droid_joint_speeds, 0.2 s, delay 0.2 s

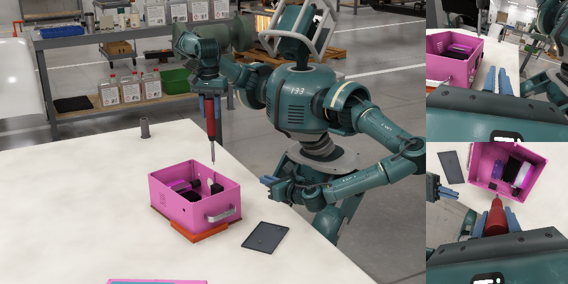R joints 129 19 -100 88 -54 94 38, 418 -43 328, 1 2 -100, 49 -87 -1, 34. L joints 72 72 -99 112 -5 53 -114, 354 136 136, -9 -99 -9, -100 9 -1, 9. Torso joints 295. Base. Camera 1348 1114 833, -58 -72 -38, -76 64 -5

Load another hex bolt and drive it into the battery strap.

[-0.04, 0.31, -0.19, 0.08, -0.13, -0.05, -0.30, 1.00, 0.01, 0.01, 0.00, 0.01, 0.00, 0.00, 0.02, 0.92, -0.006, 0.000, 0.000, 0.00]
